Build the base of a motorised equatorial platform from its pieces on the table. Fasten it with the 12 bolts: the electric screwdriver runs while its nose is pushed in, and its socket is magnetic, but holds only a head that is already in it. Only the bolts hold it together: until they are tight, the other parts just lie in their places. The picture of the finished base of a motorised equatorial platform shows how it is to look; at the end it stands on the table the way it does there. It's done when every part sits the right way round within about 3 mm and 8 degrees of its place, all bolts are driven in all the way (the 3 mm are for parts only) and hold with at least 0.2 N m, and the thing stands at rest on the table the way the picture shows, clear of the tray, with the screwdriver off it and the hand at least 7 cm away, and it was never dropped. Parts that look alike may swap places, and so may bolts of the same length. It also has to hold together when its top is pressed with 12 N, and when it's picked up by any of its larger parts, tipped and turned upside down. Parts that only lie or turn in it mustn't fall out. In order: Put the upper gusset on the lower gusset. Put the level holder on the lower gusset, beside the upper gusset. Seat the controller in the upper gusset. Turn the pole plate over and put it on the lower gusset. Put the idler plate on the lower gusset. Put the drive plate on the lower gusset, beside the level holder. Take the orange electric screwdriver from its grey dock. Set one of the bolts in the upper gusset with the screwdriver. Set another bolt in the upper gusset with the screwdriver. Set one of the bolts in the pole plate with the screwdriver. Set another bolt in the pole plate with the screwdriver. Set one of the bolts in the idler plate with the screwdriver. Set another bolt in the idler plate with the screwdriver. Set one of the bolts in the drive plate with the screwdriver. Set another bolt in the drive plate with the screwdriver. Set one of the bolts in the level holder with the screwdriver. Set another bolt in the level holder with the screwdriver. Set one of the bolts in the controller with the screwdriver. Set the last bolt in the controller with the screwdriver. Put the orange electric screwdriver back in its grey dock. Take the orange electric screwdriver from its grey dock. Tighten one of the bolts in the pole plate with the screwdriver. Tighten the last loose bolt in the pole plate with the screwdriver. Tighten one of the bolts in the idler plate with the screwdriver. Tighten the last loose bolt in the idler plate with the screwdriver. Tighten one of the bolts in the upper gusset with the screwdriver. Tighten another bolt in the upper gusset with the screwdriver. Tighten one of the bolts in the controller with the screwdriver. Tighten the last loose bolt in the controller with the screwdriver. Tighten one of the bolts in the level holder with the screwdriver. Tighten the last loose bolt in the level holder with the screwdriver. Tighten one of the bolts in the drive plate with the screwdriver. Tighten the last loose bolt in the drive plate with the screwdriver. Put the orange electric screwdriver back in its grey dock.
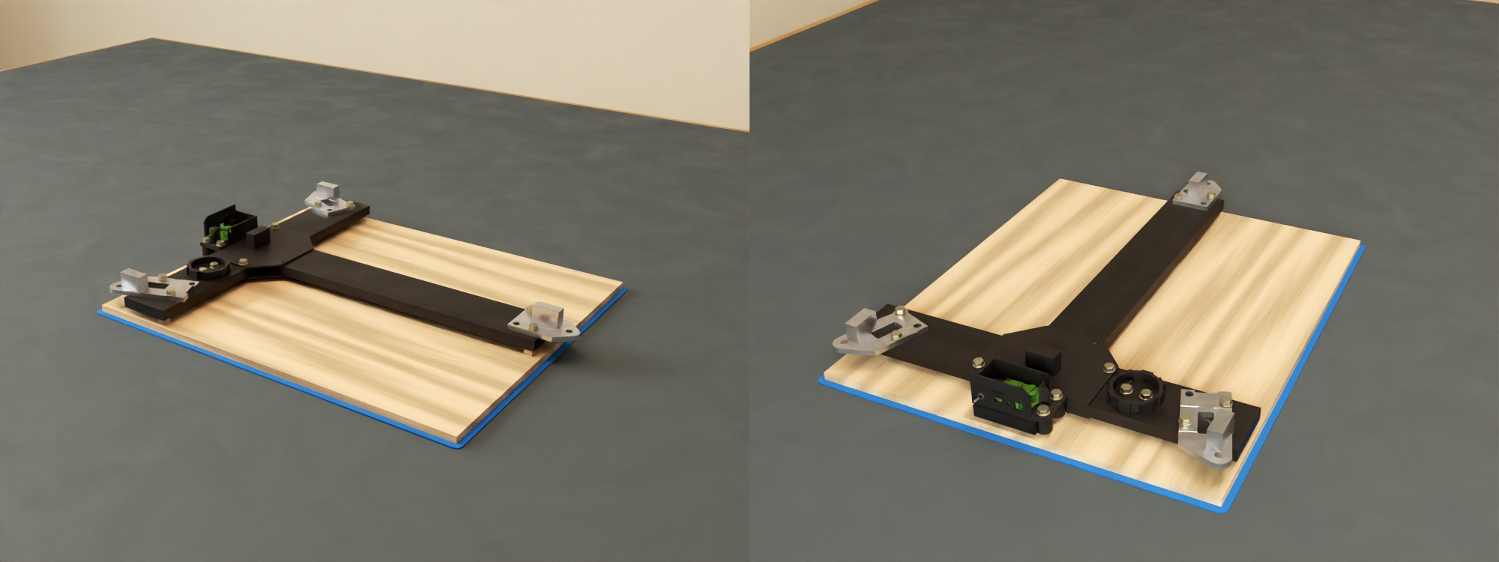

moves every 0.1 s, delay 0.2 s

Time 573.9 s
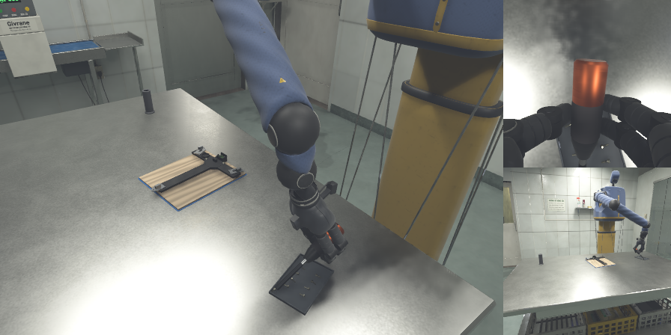C533 R542646393533593517556496417027t500474676i515523677m485523678e487508466

R509493500
R512494500
R511496499
R508497499
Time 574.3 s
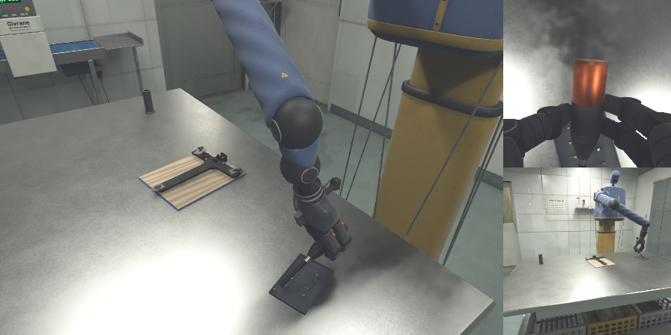C533 R545644393533593517556495417027t500474676i515523677m485523678e486507467

R505498500
hold
R501498500
hold
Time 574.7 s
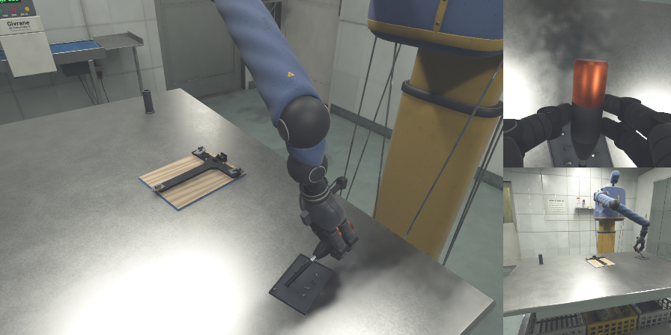C533 R548643393533593517556495417027t500474676i515523677m485523678e486508466

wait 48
R501495500
R501492500
R501490503500500502500
R502491507499500504500
R502495513497501506500
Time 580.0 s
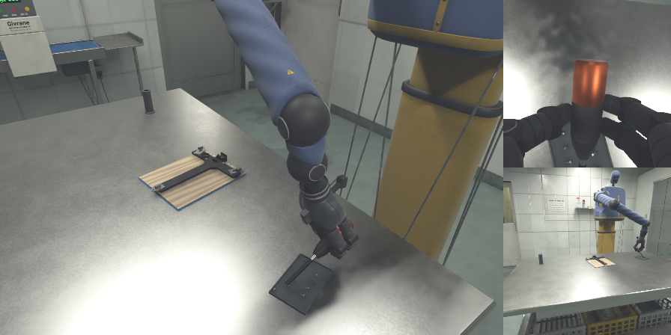C533 R547642393533593517556495417027t500474676i515523677m485523678e486507467

R502500519496501508500
R501507524494500511500
R501513527493500513500
R502516529493500513500e494505513
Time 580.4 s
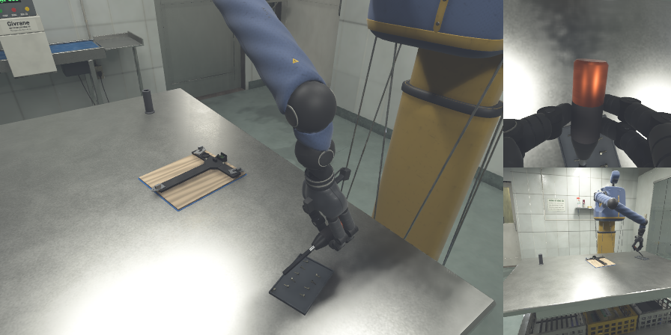C533 R547641400523597512556497417027t500474676i515523677m485523678e481505473

R502517528493500513500
R502518525494500511500
R501518520495500509500
R500515513497500507500e502509502
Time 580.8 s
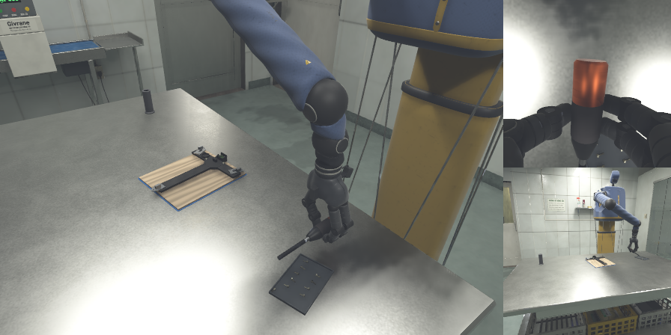C533 R547648410506600503556499417027t500474676i515523677m485523678e480507477

R501512508498500504500
R501508504
R501504502
R501500500
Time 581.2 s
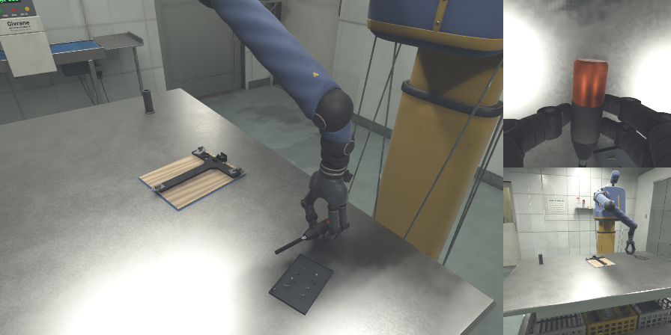C533 R546656417496600497556500417027t500474676i515523677m485523678e480512479

hold
hold
R501498499
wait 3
R501500500
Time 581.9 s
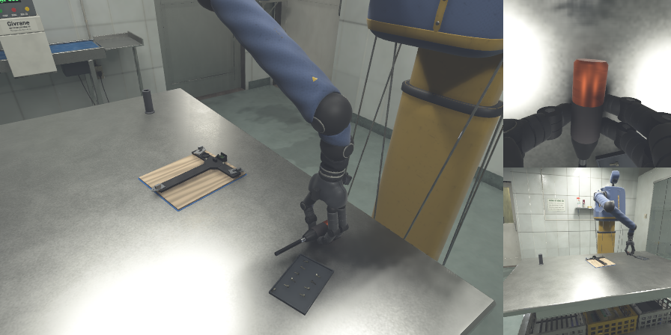C533 R546658417496600497556500417027t500474676i515523677m485523678e481513479

R502501500
R502501500
R501500500
R501501500
R501501500
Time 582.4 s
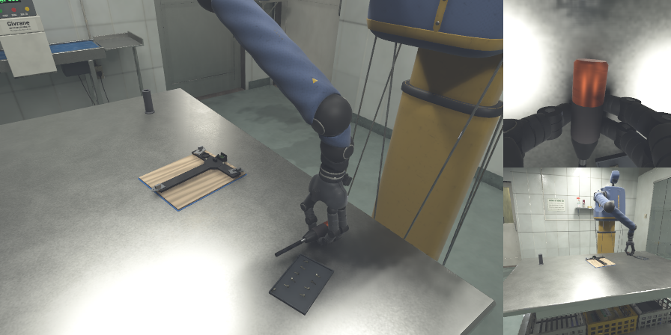C533 R547659417496600497556500417027t500474676i515523677m485523678e481514479

R501498500
hold
hold
hold
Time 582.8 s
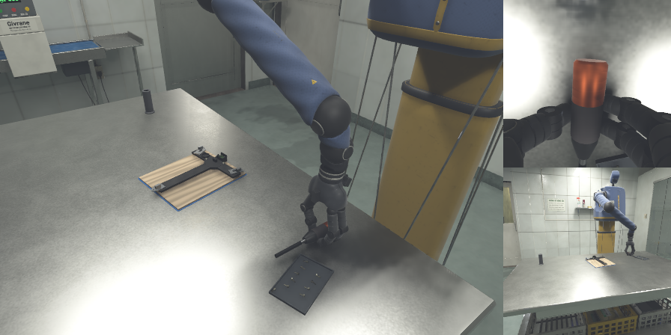C533 R547659417496600497556500417027t500474676i515523677m485523678e481514479

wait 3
R501499500t500517494i500487496m500487496
Rt500507498i500495499m500494499
Rt500499500i500501500m500501500
Rt500498500i500502500m500502500
Rt500498499i500503500m500503499
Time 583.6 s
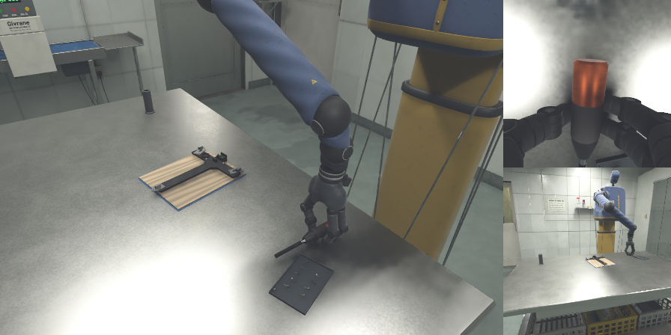C533 R546659417496600497556500417027t500473676i515523677m485523678e481514479

Rt500497499i500505500m500504499
Rt500496500i500507501m500506500
Rt500496501i500508501
Rt500499501
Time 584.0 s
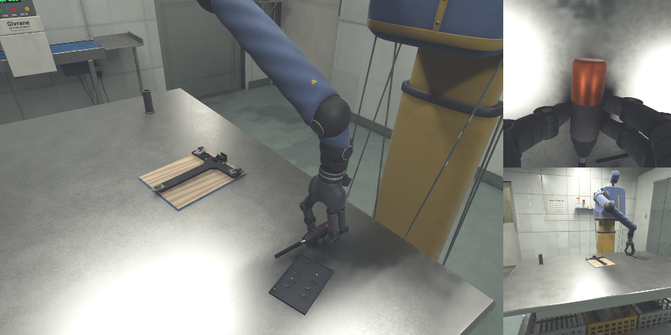C533 R546659417496600497556500417035t500469675i515527677m485527678e481514479

Ri500505501
Ri500504501
hold
hold
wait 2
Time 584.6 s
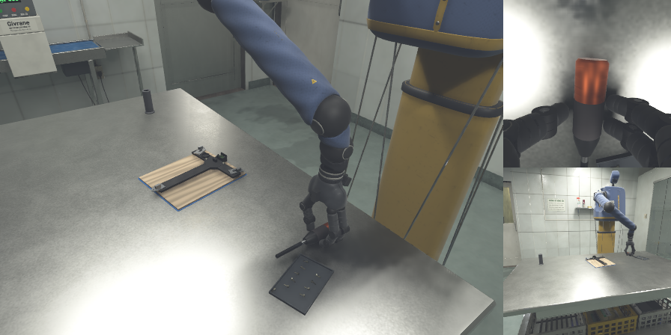C533 R546659417496600497556500417042t500467676i515532678m485531678e481514479

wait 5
R501499499501500500500
R500499499502501498500
R498499498502501497500
R497498498502501497500i500501500
R499498499502501497500i500499500
Ri500498500
